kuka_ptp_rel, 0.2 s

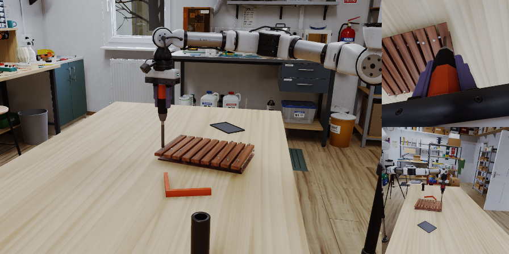R joints 43 95 -90 61 -85 92 -58, 880 -138 207, 0 0 -100, 97 -24 0, 31. Torso joints 660. Base. Camera 604 1042 494, 14 -95 -29, -99 -15 1

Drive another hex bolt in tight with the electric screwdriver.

GRIP(0.0)
